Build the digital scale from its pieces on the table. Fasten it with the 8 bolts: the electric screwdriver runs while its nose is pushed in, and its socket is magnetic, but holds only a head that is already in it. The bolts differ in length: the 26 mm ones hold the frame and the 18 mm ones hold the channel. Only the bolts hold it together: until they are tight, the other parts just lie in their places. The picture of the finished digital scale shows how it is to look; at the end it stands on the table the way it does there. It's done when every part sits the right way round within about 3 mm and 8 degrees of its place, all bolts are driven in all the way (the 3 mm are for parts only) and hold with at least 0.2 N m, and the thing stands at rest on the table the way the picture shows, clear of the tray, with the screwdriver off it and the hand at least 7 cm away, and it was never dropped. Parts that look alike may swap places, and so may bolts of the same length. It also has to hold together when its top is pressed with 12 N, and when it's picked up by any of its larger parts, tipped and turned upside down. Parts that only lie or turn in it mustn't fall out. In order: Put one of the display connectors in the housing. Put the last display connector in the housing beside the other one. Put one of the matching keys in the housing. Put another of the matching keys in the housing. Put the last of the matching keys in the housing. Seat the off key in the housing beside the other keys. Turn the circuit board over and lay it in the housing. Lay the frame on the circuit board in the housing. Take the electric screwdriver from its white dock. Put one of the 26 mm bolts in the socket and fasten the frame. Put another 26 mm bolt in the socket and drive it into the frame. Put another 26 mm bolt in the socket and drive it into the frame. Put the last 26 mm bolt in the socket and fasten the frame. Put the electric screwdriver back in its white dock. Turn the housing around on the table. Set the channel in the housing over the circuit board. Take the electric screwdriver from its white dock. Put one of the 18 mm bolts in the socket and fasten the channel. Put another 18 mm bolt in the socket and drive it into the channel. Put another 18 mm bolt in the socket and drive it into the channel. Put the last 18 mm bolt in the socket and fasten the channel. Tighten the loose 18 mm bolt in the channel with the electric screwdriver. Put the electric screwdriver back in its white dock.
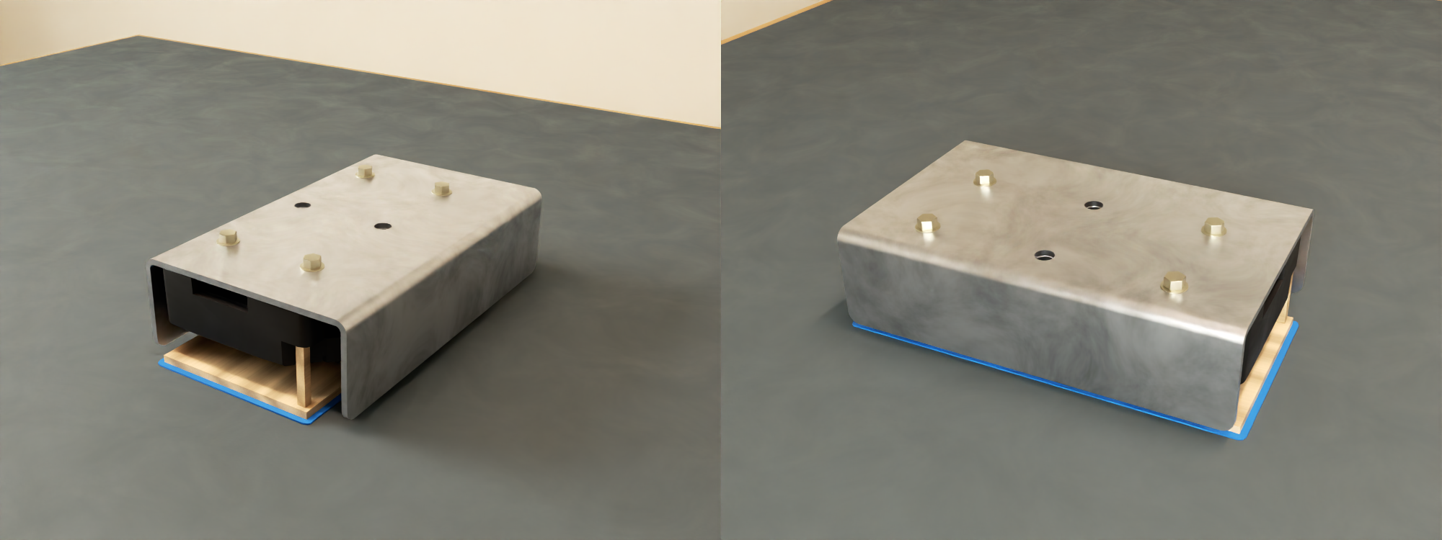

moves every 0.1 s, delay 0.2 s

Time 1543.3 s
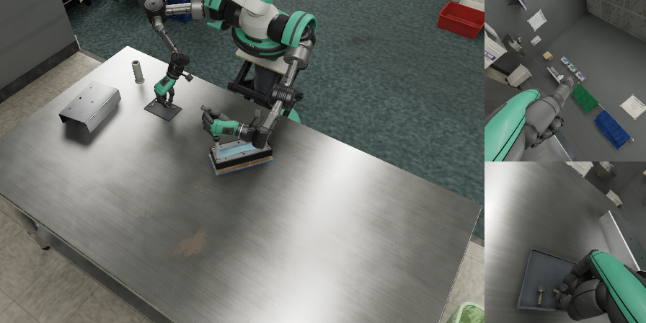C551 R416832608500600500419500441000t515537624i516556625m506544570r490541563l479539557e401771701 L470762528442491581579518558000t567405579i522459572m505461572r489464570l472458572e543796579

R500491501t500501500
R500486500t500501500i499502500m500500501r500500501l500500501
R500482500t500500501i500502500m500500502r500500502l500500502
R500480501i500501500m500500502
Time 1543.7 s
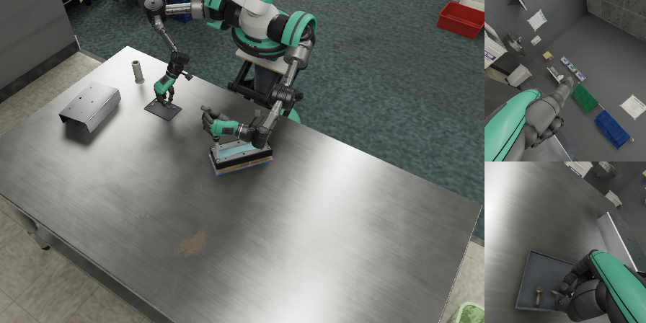C551 R416829609500600500419500441000t515536624i516558625m506544571r490541563l479539557e401770701 L470762528442491581579518558000t567405579i522459572m505461572r489464570l472458572e543796579

R501480501t500499500m500500502r500500502
R501486500t500499500r500499501l500500501
R500493500m500500502
hold
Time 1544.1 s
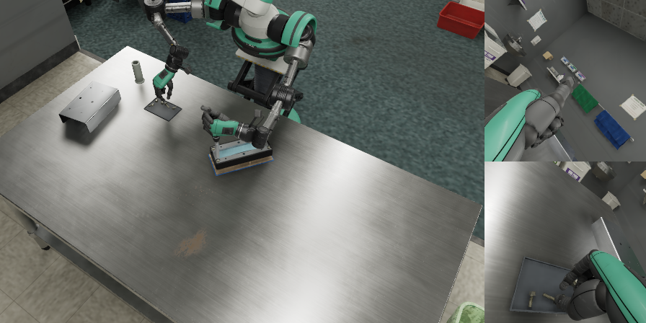C551 R416822609500600500419500441001t515535624i516559625m507544573r490541566l479539559e401768702 L470762528442491581579518558000t567405579i522459572m505461572r489464570l472458572e543796579

hold
hold
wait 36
Re500510501
Re501519501
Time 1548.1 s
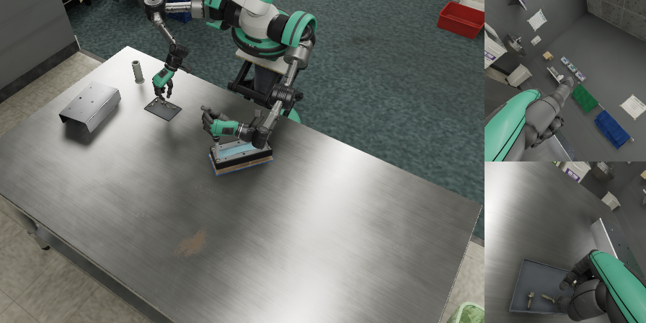C551 R416821609500600500419500441002t515535624i516559625m507544574r490540566l479539559e401768702 L470762528442491581579518558000t567405579i522459572m505461572r489464570l472458572e543796579

Re502522501
Re503522500
Re503523500
R501500500e504524500
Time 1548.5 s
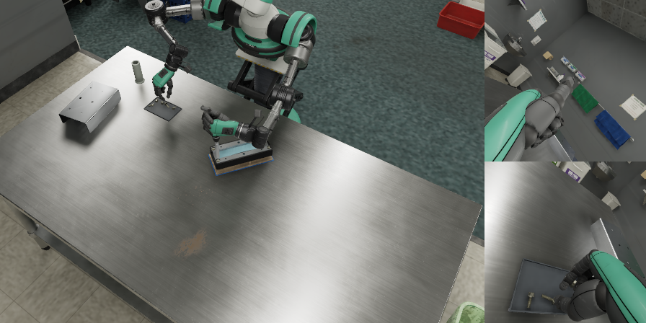C551 R416821609500600500419500441002t515535624i516559625m507544574r490540566l479539559e402777702 L470762528442492581579518558000t567405579i522459572m505461572r489464570l472458572e543795579

Re505525499
Re507525499
Re508527498
Re509527497
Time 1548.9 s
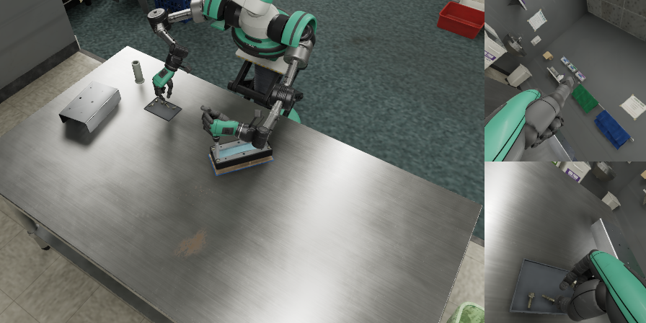C551 R416821608500600500419500441002t515535624i516559625m507544574r490540566l479539559e404788702 L470762528442491581579518558000t567405579i522459572m505461572r489464570l472458572e543795579

Re511529496
Re513529495
Re510520497
R500500501
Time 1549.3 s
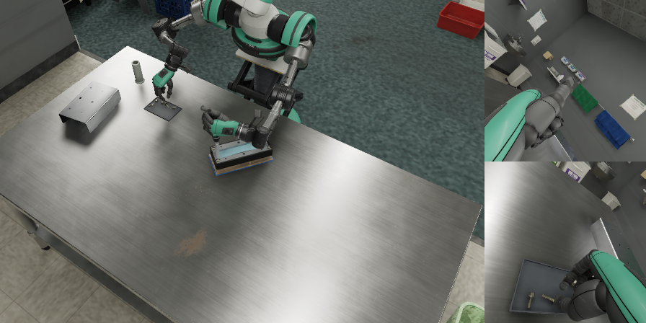C551 R416821608500600500419500441002t515535624i516559625m507544574r490540566l479539559e409800700 L470762528442491581579518558000t567405579i522459572m505461572r489464570l472458572e543796579

hold
hold
hold
hold
hold
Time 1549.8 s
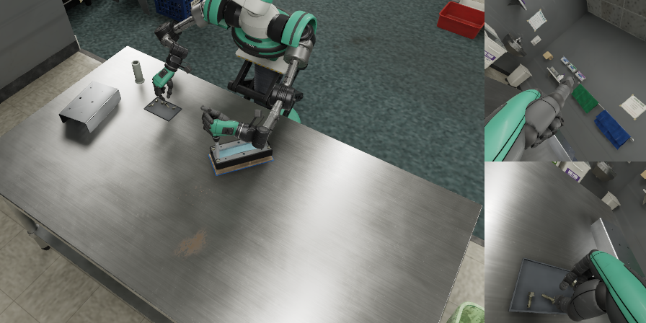C551 R416821609500600500419500441002t515535624i516559625m507544574r490540566l479539559e410802700 L470762528442491581579518558000t567405579i522459572m505461572r489464570l472458572e543795579

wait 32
Rt500498500i500503501
Rt499487502i498516502
Rt499471502i498532501
Rt500463500i499537498
Rt501466496i501530496
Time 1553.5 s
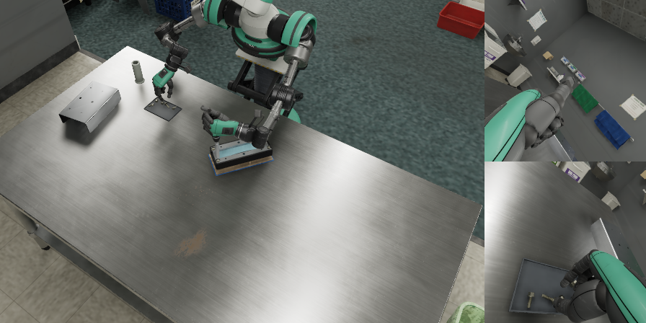C551 R416821609500600500419500441024t514521627i514576628m507544575r490540566l479539559e410802700 L470762528442491581579518558000t567405579i522459572m505461572r489464570l472458572e543795579

Rt501480496
hold
hold
hold
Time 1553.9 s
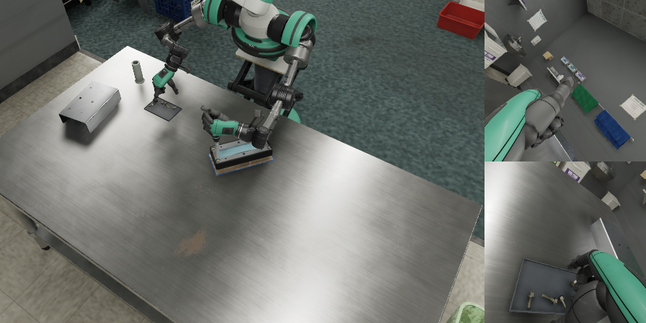C551 R416821609500600500419500441071t515489623i515605624m507544575r490540566l479539559e410802700 L470762528442491581579518558000t567405579i522459572m505461572r489464570l472458572e543795579

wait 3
R502497501500497500500t500505501i500495501
R505491503502492500500 L500497501
R508485505504485501500i500497501 L500494501
R511480506505479501500 L500492502
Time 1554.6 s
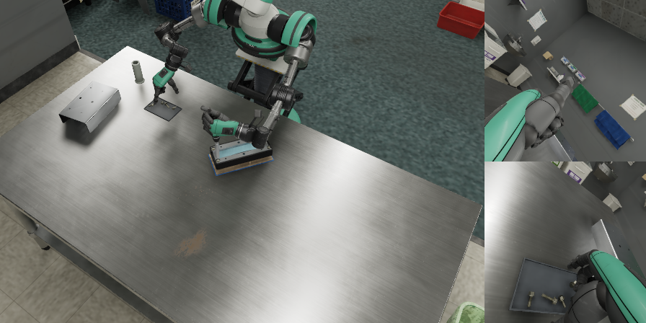C551 R417820609500600501423500437066t515492624i515601625m507544575r490540566l479539559e409801700 L470762528442491581579518558000t567405579i522459572m505461572r489464570l472458572e543795579

R513478507506475501500 L501491503
R514477507507473501500 L501490504500501500500
R515477507507473501500 L501490505501502501500
R514478507507473500500 L502490507502503502500
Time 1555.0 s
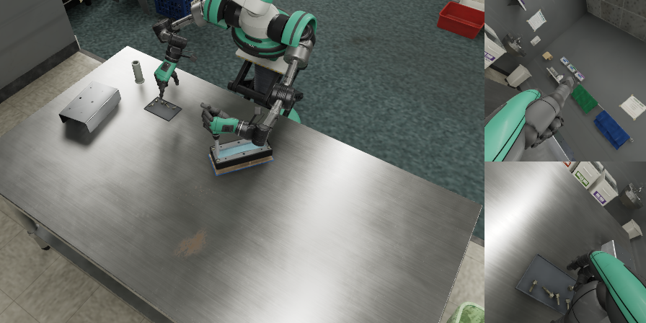C551 R422811612495599510450506414065t515493624i515601625m507544575r490540566l479539559e407796701 L470759529443491581580517558000t567405579i522459572m505461572r489464570l472458572e543795579

R513479507506473500500t500506500i500495500 L503490509502503502500
R511482506505473500500t500511500i500489500 L502489511502504502500
R509485505505473500500t500512495i500488495 L502489512502504502500e502505501
R508488503505473499500t500512489i500488489 L502489513502504502500e506507500
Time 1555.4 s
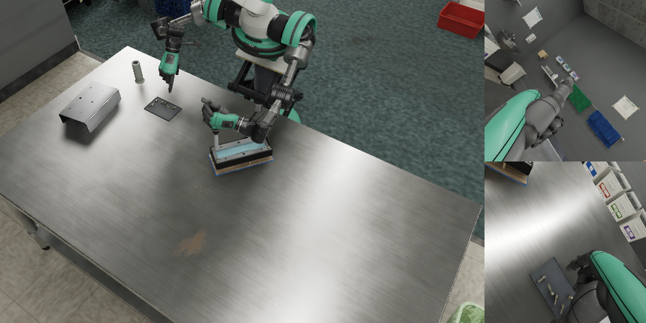C551 R427802615489598515489514402055t515499624i515595625m507544575r490540566l479539559e406792699 L471754533447486584582518555000t567405579i522459572m505461572r489464570l472458572e542796580

R506490502504473499500t501512483i501488483 L503490512503504502500e507506500
R505493501503473498500t501510487i501490487 L503490511503504503500e507503500
R504496501503474498500t501512493i501490494 L502490511502504503500e507503499
R502498501503474498500t500510498i501490499 L502489512502504502500
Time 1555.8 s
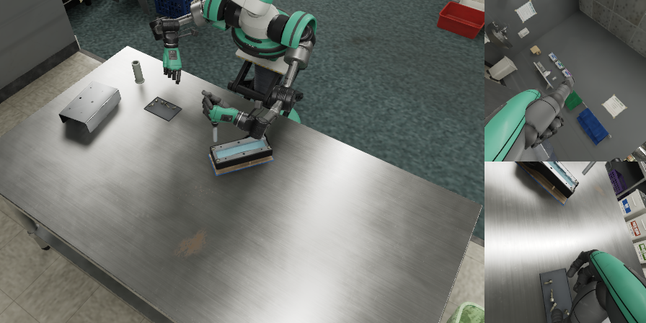C551 R430798616483597516529520406030t517515609i516577609m507544575r490540566l479539559e405791696 L472750538452480586584519551000t567405579i522459572m505461572r489464570l472458572e545799580

R500500501502474497500t501511499i502488500 L503489512503504502500
R500500500502474497500i501495500e499495496 L503489512502504502500e502504502
R499502500502474497500t501505500i501495500e498491496 L503490512502504502500e506503500
R497504498502474496500t500504500i500497500 L503489512502504503500e507503500
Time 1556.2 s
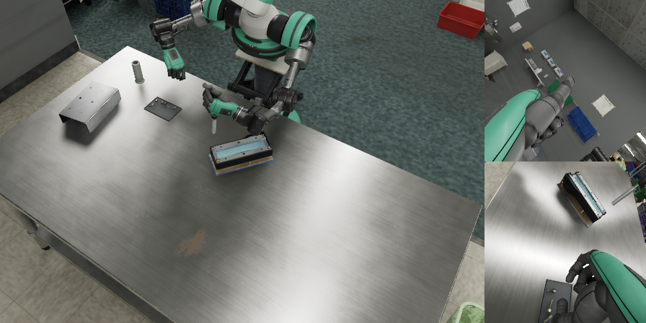C551 R430798616481597512564522426012t517528606i518565608m507544575r490540566l479539559e405791693 L473746543458475587586520547000t567405579i522459572m505461572r489464570l472458572e546801581

R496507497502473495500t499497499i500496498m500499499e500494492 L503490512503504503500
R495510497501473495500t500504497i501490496m500499497r500501498l500500498 L502490512503504502500
R493511496500473495500t501511494i503485492m500500497r500500497l501500497e499492492 L502489513502504502500
R492514496501473494500i502488494m500500497r500500497e498490490 L502489513502504502500
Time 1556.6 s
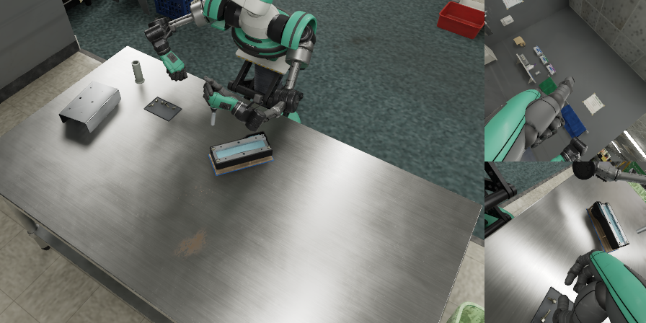C551 R429800614483598507589518458006t517530605i518559606m507543573r490540565l479539559e405788690 L474741548465470588588521542000t567405579i522459572m505461572r489464570l472458572e547802582

R489515495501474494500t500496503i498508504m500500502r500500502l500500502e499487489 L502489511502504502500e502503501
R489517493501473493500t500495503r500500502l500500502e500486486 L502491510502503502500
R488517493500473493500t499495504r500500502e501485483 L502492510502503502500e504502501
R489518493500473493500r500500501l500500501e502485480 L502492509502503502500
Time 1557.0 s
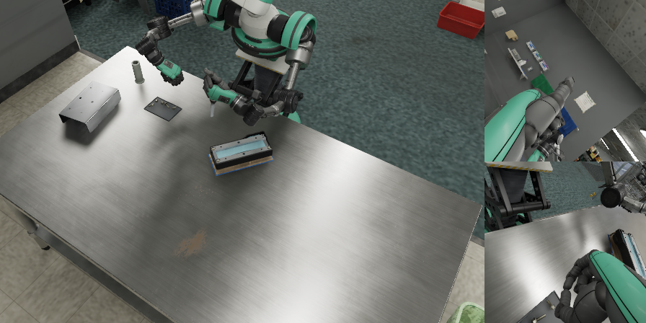C551 R425808612491600504600509498002t518534605i519558606m507543573r490540565l479539559e405783685 L475737553470465589590522539000t567405579i522459572m505461572r489464570l472458572e547804583

R489518492501474493500e505485476 L502493507501503502500
R489518492501474493500e507487473 L501494506501502501500
R490516493500476494500e509490475 L501495505501501501500
R492513495500481495500e508491479 L501496504500501501500
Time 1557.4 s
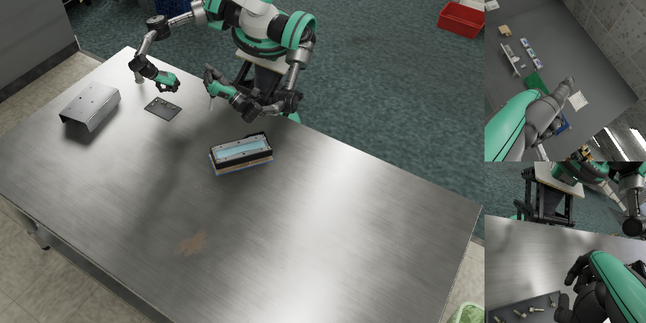C551 R420816608501600504593497538005t517532607i518561608m507543574r490540566l479539560e407777675 L476734556475462589590524536000t567405579i522459572m505461572r489464570l472458572e547805583

R495508497500487497500e506489486 L501495504500501501500
R498504499500493499500 L501498502
hold
hold
